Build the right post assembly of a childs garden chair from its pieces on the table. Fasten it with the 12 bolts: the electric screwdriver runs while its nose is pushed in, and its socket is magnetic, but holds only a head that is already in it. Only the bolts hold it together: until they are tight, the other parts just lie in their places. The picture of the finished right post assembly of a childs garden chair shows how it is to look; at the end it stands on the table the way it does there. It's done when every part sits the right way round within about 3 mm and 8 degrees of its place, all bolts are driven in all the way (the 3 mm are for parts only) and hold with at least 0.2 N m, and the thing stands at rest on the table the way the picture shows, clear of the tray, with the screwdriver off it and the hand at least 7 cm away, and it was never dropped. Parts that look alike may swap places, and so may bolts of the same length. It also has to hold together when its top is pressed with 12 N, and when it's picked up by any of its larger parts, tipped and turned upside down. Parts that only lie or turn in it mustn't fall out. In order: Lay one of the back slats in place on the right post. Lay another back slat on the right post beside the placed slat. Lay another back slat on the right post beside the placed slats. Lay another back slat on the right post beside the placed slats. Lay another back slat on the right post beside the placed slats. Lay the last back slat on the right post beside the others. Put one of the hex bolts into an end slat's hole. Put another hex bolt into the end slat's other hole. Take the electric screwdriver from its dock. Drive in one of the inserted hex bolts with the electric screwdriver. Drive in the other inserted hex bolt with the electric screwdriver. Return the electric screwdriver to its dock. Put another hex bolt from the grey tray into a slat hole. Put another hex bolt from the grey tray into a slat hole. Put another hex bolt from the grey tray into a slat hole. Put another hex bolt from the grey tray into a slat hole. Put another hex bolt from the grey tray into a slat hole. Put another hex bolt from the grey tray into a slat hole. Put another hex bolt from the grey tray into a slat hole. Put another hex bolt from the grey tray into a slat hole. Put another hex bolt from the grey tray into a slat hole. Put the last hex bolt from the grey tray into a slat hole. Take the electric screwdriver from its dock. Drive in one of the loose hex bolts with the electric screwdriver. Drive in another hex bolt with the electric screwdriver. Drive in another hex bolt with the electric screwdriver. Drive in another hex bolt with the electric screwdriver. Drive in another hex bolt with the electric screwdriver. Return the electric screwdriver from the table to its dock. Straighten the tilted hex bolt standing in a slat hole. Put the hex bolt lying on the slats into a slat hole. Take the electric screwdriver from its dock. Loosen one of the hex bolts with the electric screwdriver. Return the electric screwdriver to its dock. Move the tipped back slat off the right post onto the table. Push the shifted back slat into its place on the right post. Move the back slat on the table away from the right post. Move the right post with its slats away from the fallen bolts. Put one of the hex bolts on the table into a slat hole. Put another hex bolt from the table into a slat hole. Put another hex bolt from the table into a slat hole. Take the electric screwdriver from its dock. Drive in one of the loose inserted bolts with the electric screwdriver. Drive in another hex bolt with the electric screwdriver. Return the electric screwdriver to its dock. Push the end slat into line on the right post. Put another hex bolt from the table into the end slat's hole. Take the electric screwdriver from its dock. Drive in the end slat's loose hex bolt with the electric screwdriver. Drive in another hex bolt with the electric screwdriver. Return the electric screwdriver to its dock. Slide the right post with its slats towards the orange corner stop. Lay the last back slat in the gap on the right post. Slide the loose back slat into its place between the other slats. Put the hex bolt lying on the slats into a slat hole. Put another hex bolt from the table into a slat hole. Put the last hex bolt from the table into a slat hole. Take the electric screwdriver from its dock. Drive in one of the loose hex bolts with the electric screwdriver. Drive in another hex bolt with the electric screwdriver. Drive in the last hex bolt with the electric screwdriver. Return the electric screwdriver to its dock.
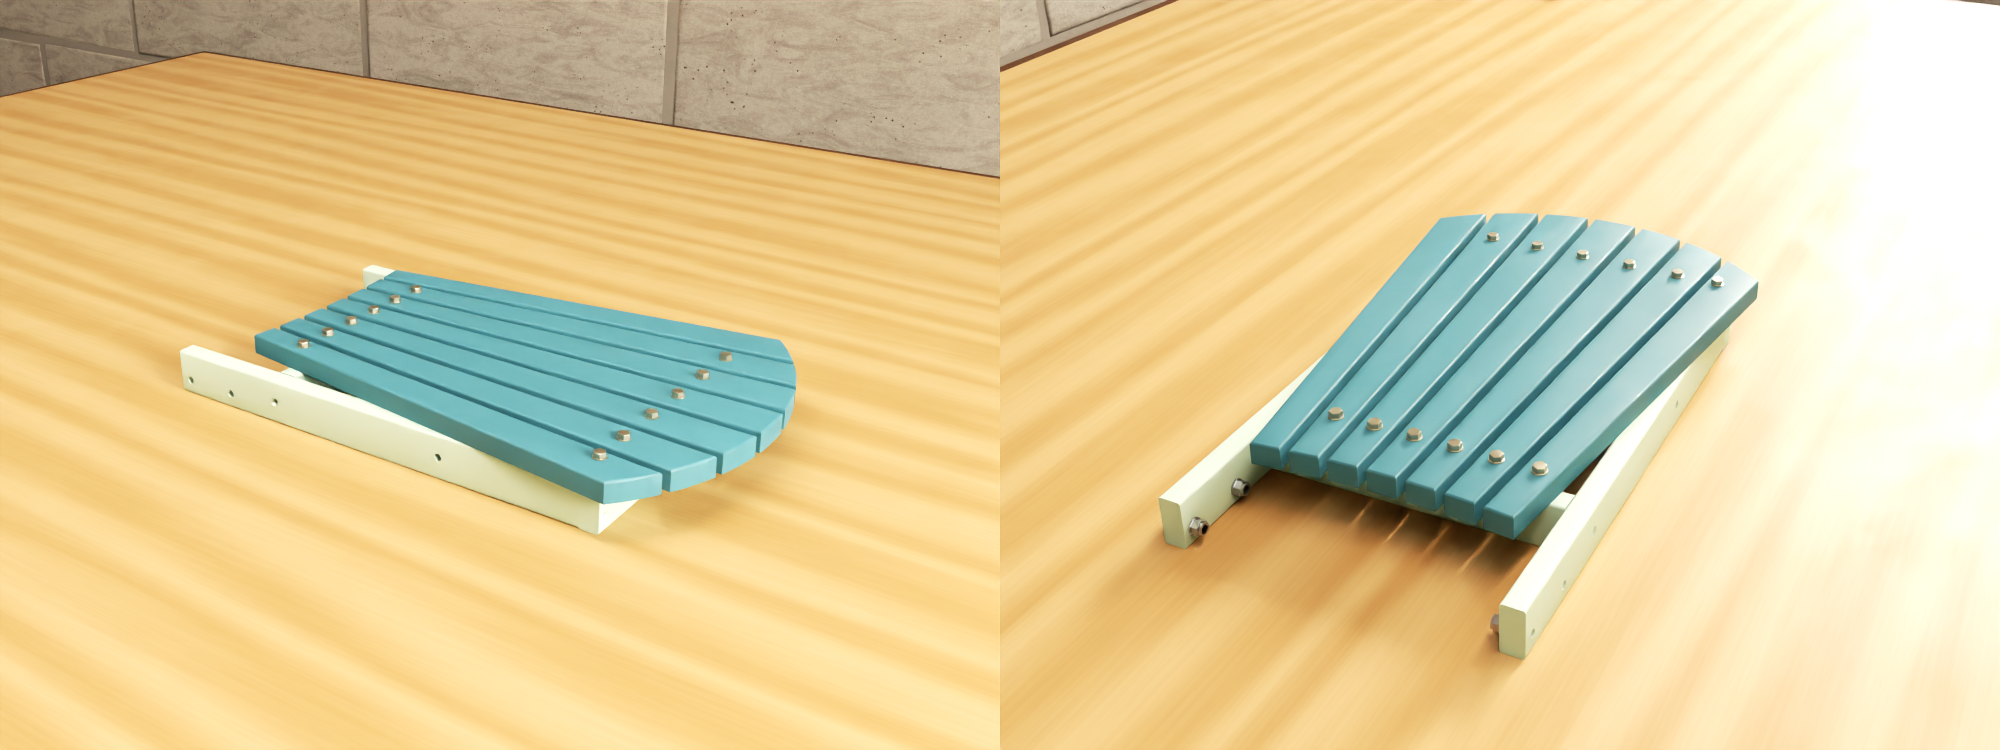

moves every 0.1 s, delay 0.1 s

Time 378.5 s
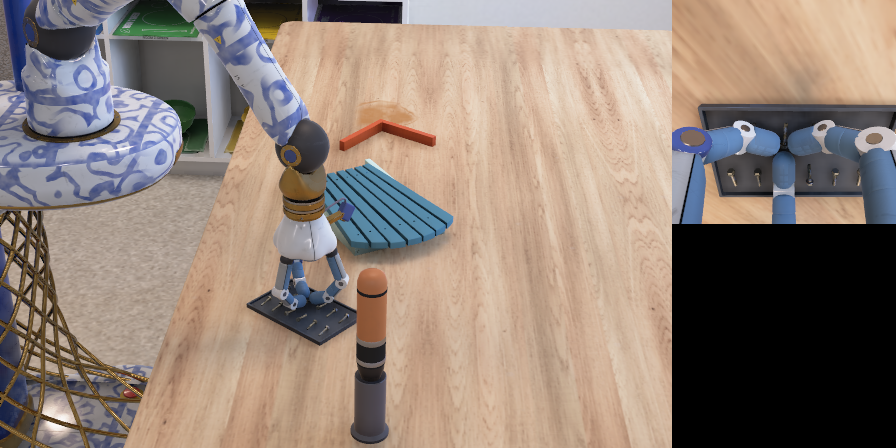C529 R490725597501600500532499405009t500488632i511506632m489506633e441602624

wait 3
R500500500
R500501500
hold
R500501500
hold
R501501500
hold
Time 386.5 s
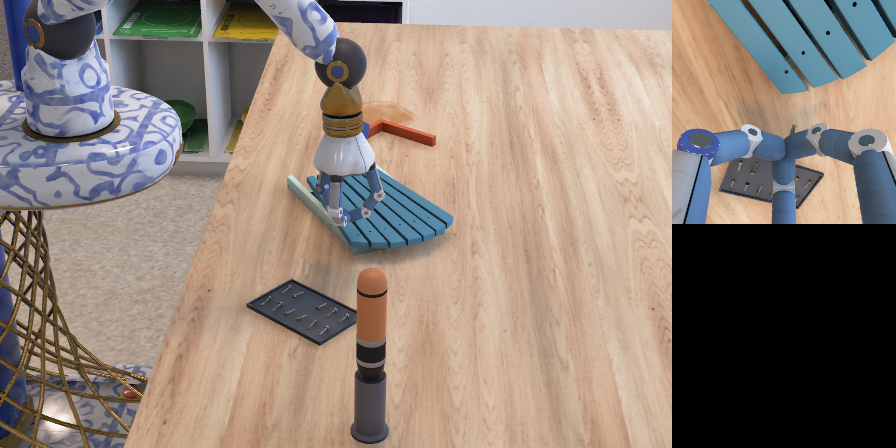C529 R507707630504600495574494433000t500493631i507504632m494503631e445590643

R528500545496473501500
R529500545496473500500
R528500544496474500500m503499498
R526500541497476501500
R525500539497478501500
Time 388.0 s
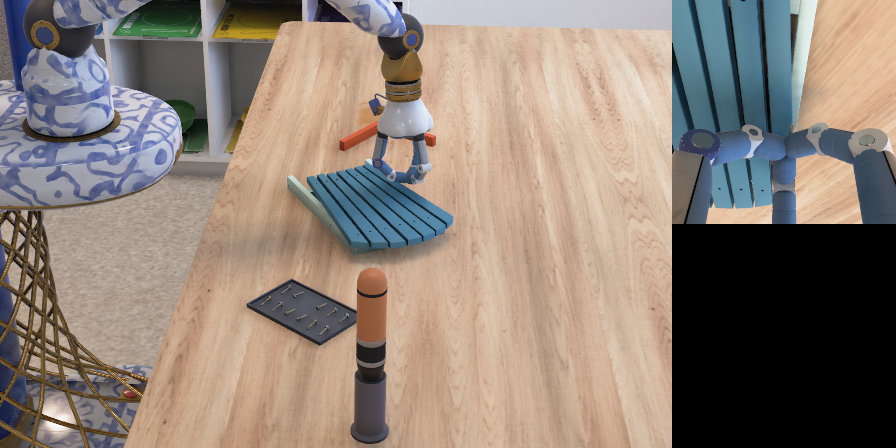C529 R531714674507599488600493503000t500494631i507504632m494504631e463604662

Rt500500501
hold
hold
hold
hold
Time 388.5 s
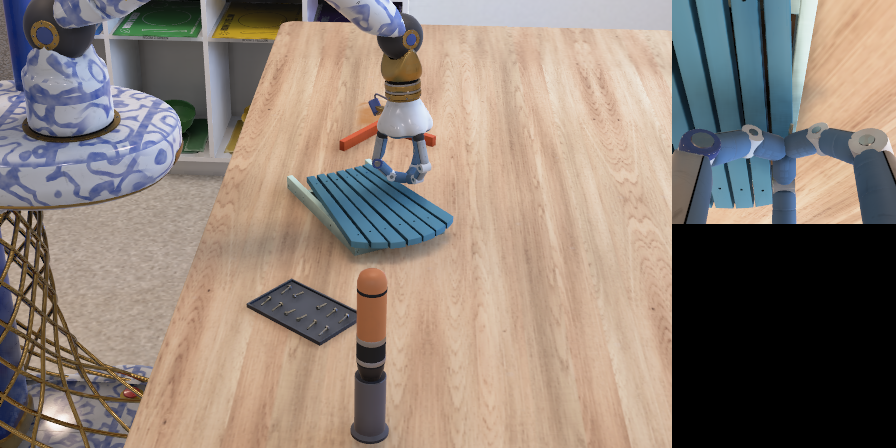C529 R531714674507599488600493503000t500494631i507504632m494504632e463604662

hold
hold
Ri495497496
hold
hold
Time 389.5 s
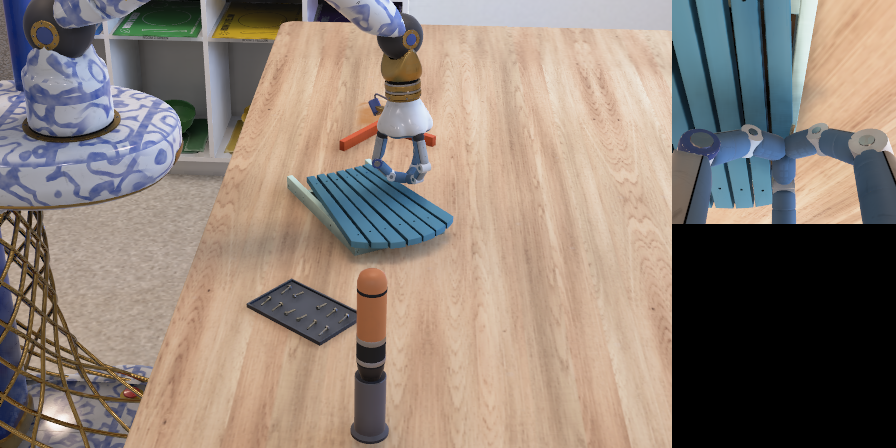C529 R531714674507599488600493503000t500493631i507504632m494503632e463604662

hold
Rm504499497
hold
Ri496497497
hold
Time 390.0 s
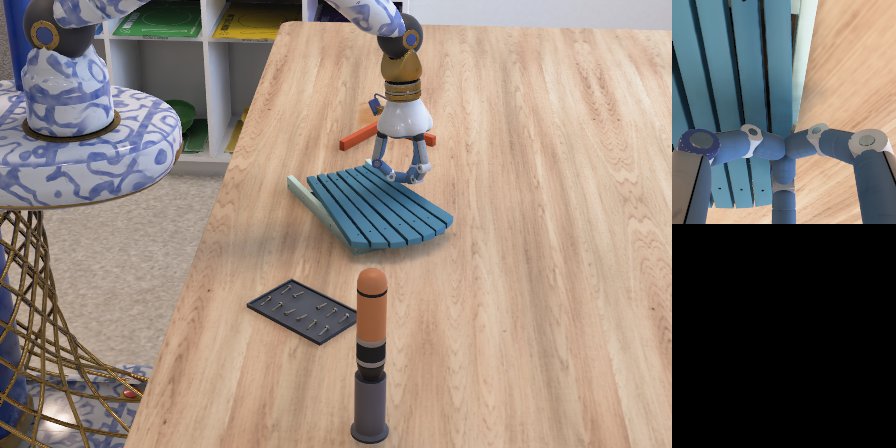C529 R531714674507599488600493503000t500493631i507504632m494503632e463604662

Rt500500501i496497496
hold
hold
Rm504499496
hold
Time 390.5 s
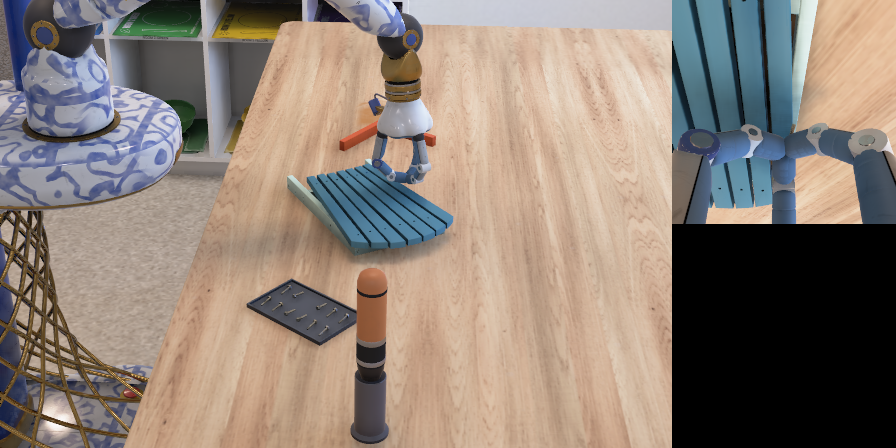C529 R531714674507599488600493503000t500493631i507504632m495503632e463604662

hold
Rm502498498
Rt500501499
Ri496497497
R500500499500499500500
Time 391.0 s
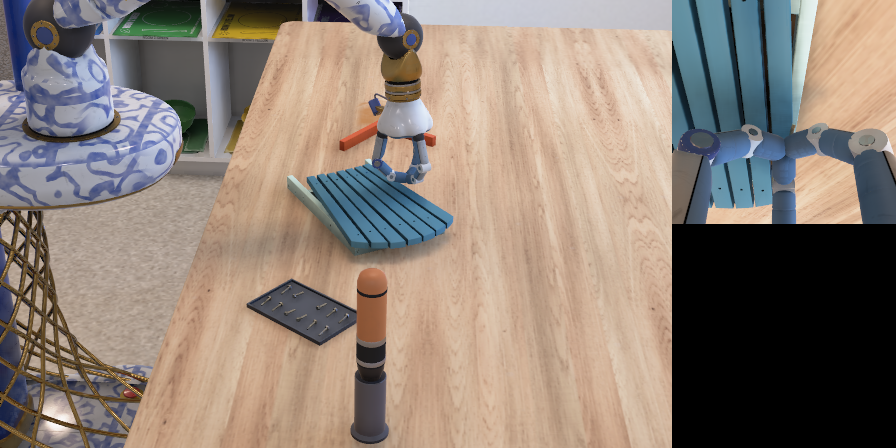C529 R531714674507599488600493503000t500493631i507504632m494503631e463604662

R499501499499494501500
R497502498499489502500
R495503498499486502500
R495503498499485502500
R496502498499484502500m503499498
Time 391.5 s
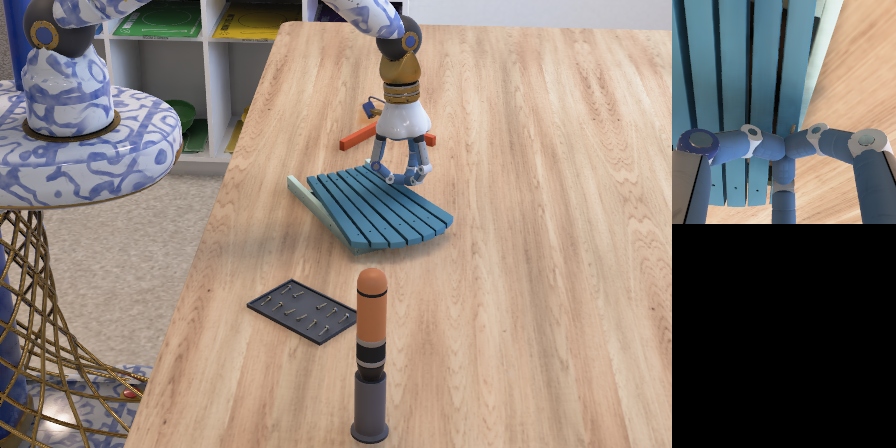C529 R530715673507599488598496519000t500493631i507504632m494503631e463604661

R496502498499485502500
R496503498499490501500
R496503499
R497503499
hold
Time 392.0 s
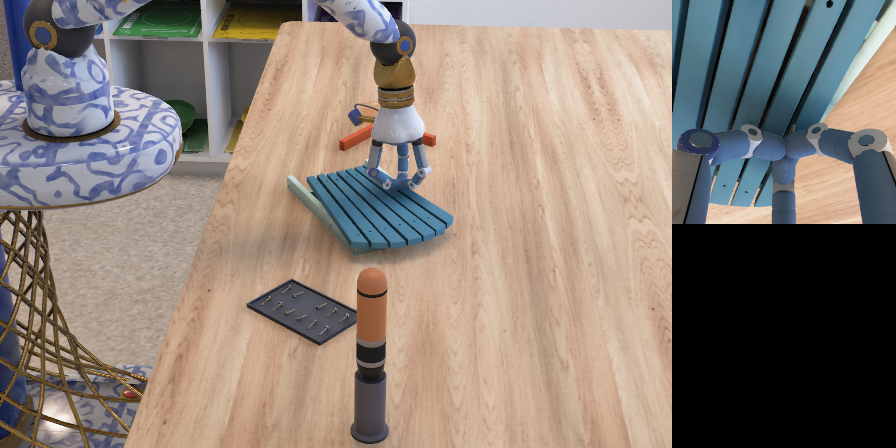C529 R528717672507599488593498536000t500493631i507504632m494503631e463604659

R500501499
Ri497497497m502499498
Rt500501500i499499499m501500499
Rt500499500i501500500m499500500
Rt500498500i501501500m499501500
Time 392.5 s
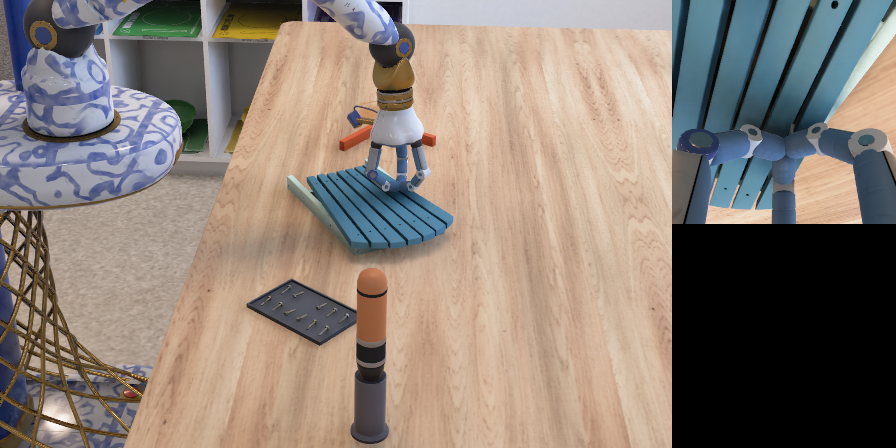C529 R528717672507599488593498536000t500493631i508504632m494503631e463604659

Rt500497500i502501500m498501500
Rt500497500i502501500m498502500
Rt500496500i503502500m496502500
Rt500497501i503502500m496502501
Rt500497501m496502501
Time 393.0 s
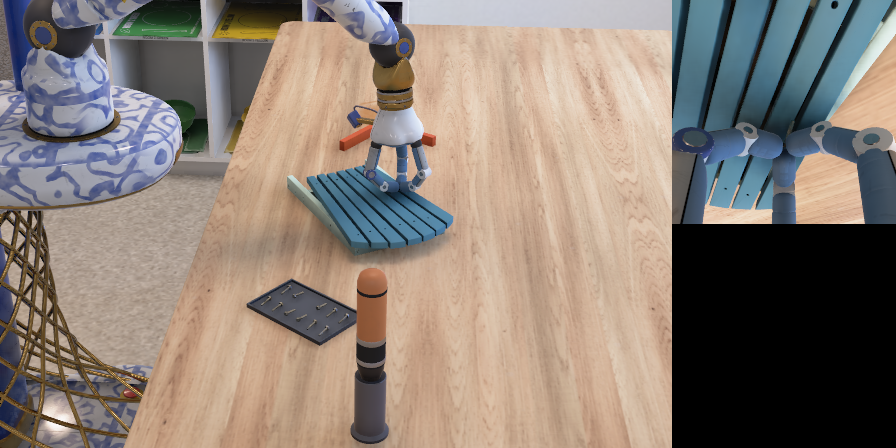C529 R528717672507599487593498536007t500488631i511506632m491505631e463604659

Rt500498501
R500500500501500501500t500499501
R500500503507500504500
R501500505512500507500
R501499503511500505500
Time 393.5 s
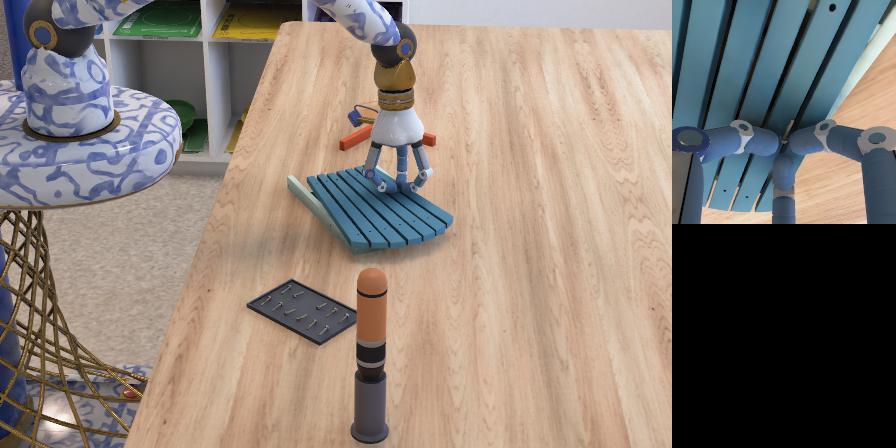C529 R528717673503600493594500535012t500486632i512507632m488507632e463607655

hold
hold
hold
hold
R500500500
hold
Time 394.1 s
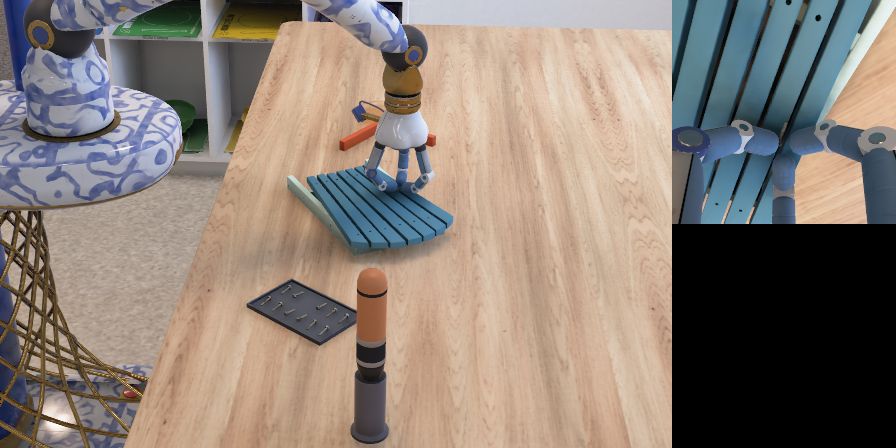C529 R528717673499600500594500535012t500486632i512507632m488507632e463609653

R500501500
R500502500
hold
R500501501
hold
R500501500
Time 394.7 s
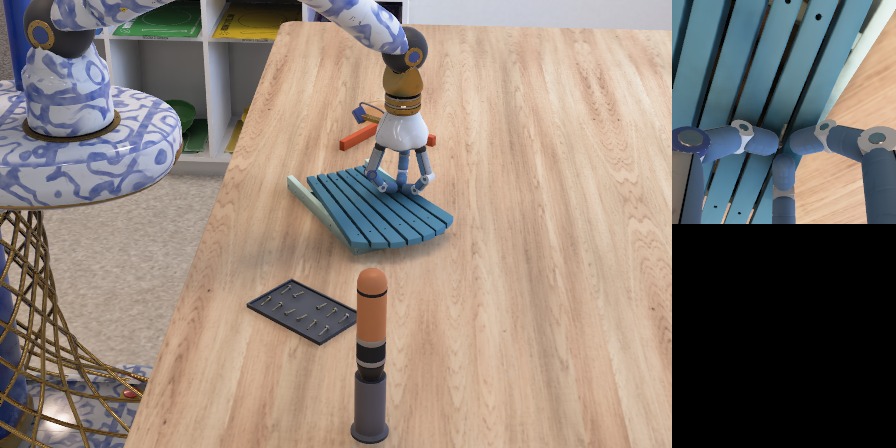C529 R528718674499600500594500535012t500486632i512507632m488507632e464609653

hold
hold
R500500500
hold
R500501500
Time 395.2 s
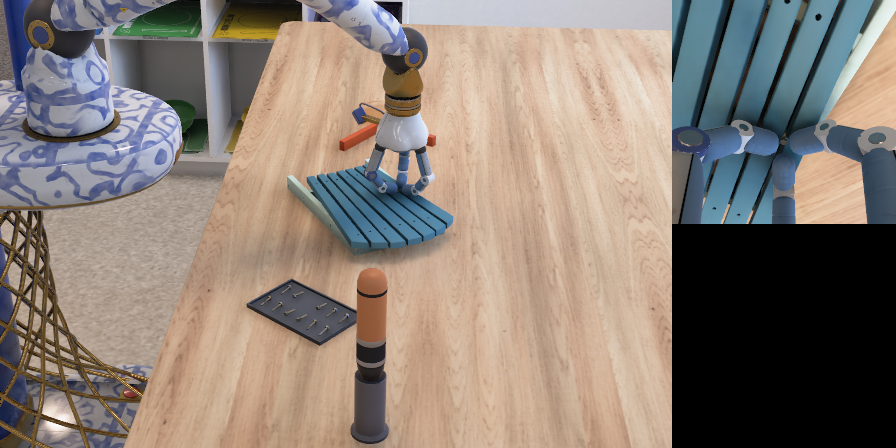C529 R528718674499600500594500535012t500486632i512507632m488507632e464609653

hold
R500501500
R500500500
Rt500499500
hold
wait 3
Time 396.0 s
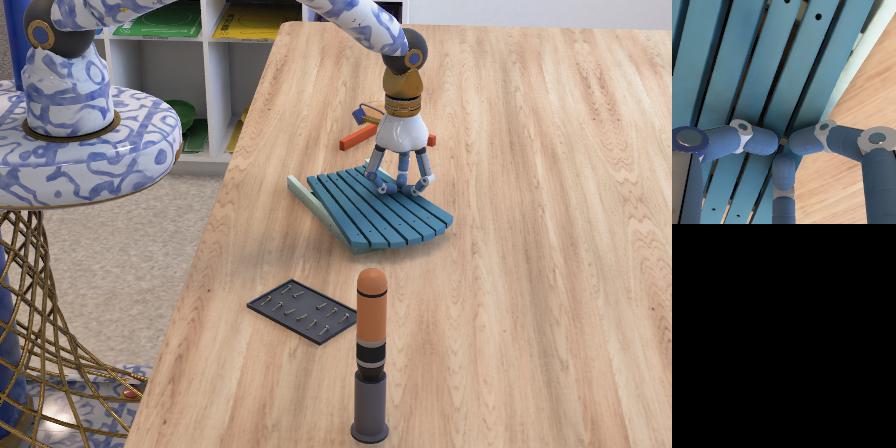C529 R528719674499600500594500535012t500486632i512507632m488507632e464610653

hold
hold
hold
hold
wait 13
R500499500
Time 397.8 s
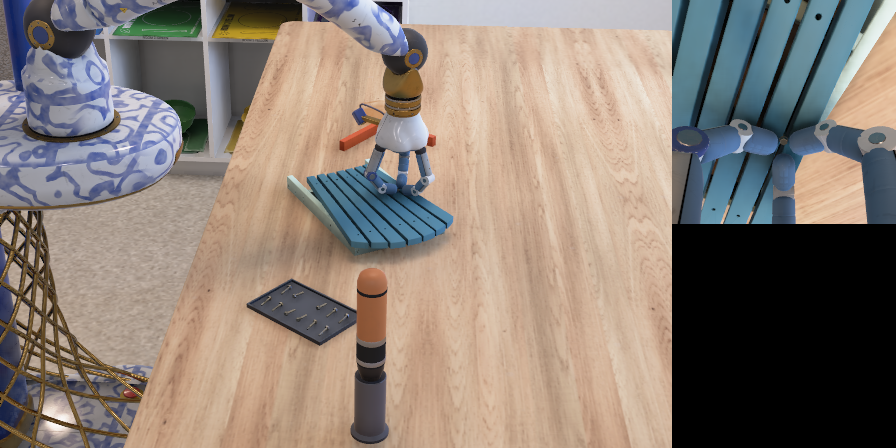C529 R528719674499600500594500535012t500485632i512507632m488507632e464610653

R500499500499499500500
R500499500499493500500
R499499499499485500500
R499499499500498500500
R500500500500524500500
R500500501500541500500
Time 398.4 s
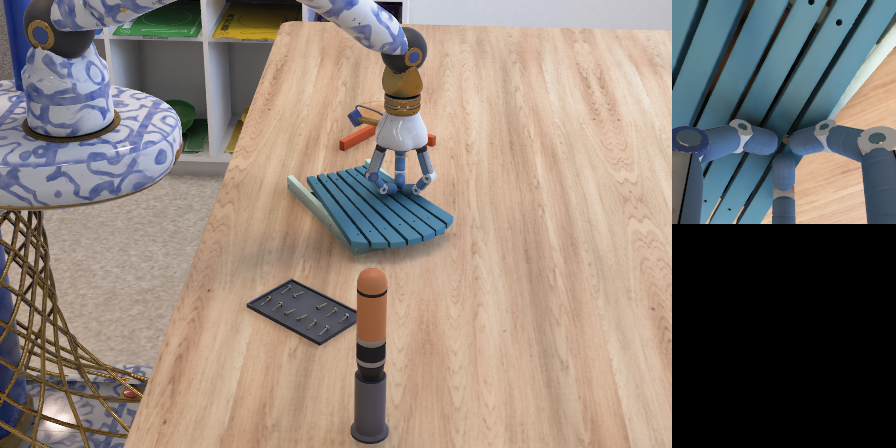C529 R528718673499600499592501539012t500485632i512507632m488507632e464609654

R500500501500546500500
R500499500500547500500
R500499500500546500500
R500500500500519500500e500499502
R500500500500481500500
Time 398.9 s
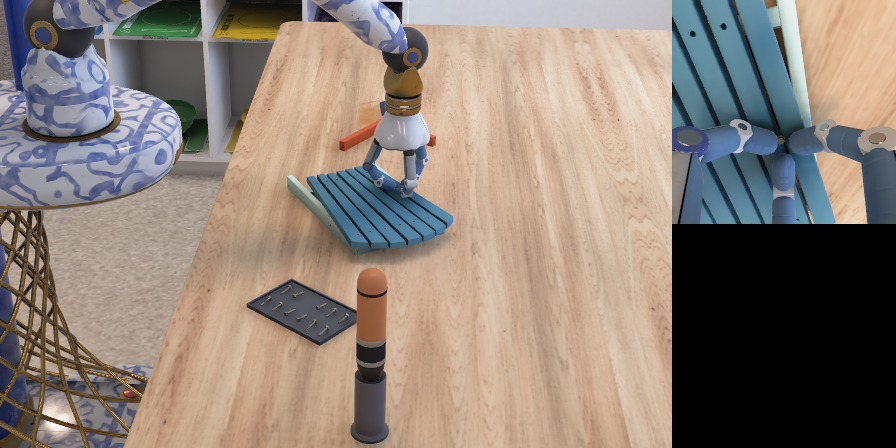C529 R528718673499600500592501462012t500485632i512507632m488507632e464607660

R500500499500465500500
R500500500500471500500
R500500500500483500500
hold
hold
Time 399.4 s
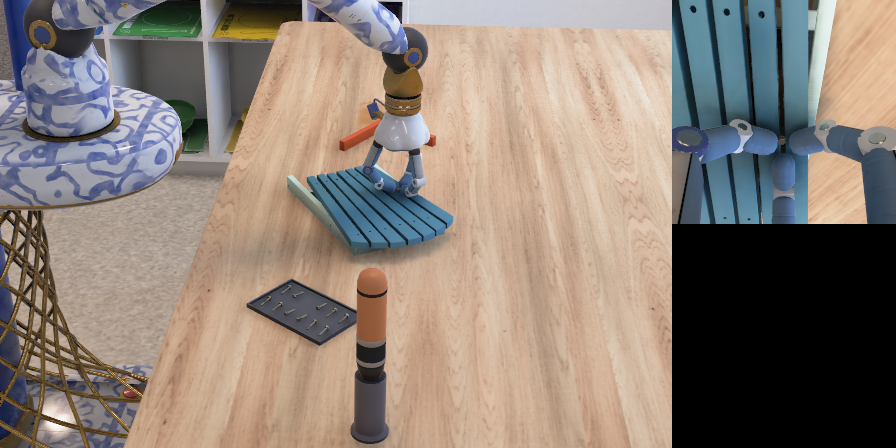C529 R528718673499600499600501503012t500485632i512507632m488507632e464608656

Rt500501500i499500500m501500500
Rt500505500i496498500m504498500
hold
Rt500505500i496498500m504498500
Rt500504500i496498500m504498500
Rt500504500i496498500m504498500
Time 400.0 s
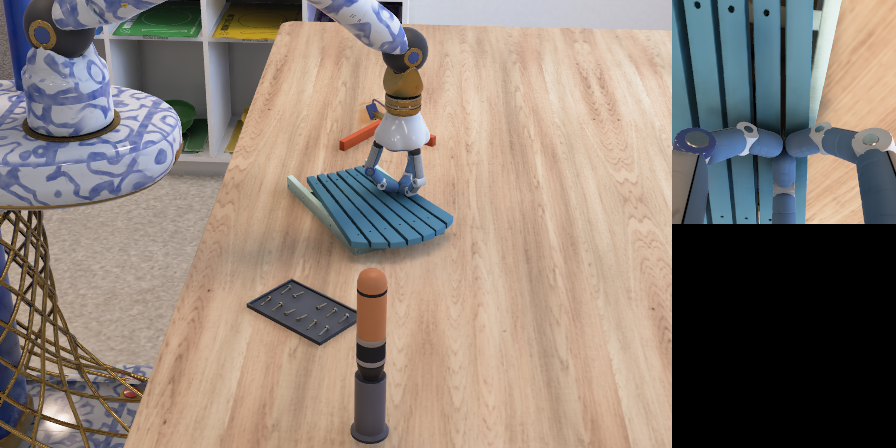C529 R528718673499600499600501503002t500491632i508505632m492505632e464608656

Rt500504500i496497500m504497500
Rt500501499i498499498m502499498
Rt500503497i496498496m504497496
R500499500m504497495
R500496500t500505497i494496496m507496496
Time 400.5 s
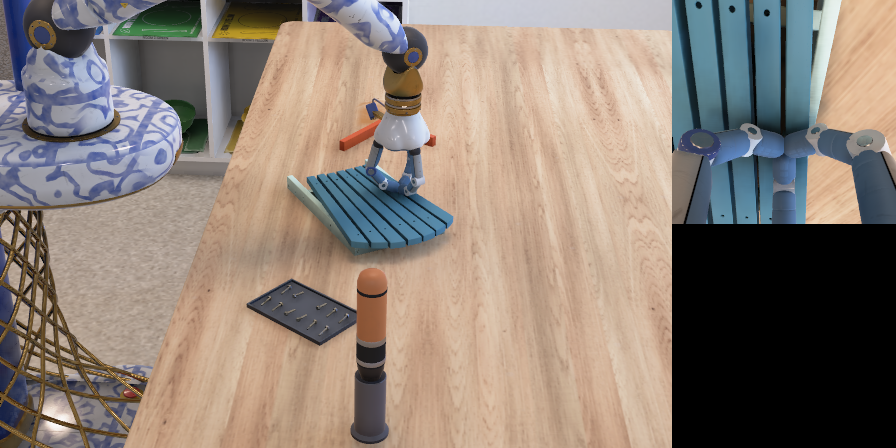C529 R528718673499600499600501503000t500492633i507504633m493504633e464608656

R500492500t500506497i493496495m507496495
R500489500t500506496m508495494
R500488500t500507496i492495494
R500488500
R501488496m509495493
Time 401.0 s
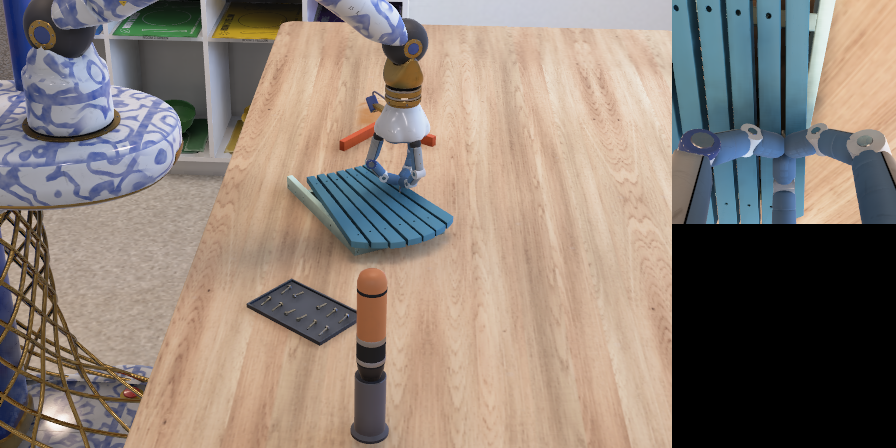C529 R528714673499600499600501503000t500493633i507504633m493504633e463605656

R503489491t500506495
R507492482
R510497474
R512500468500501500500
R513501467
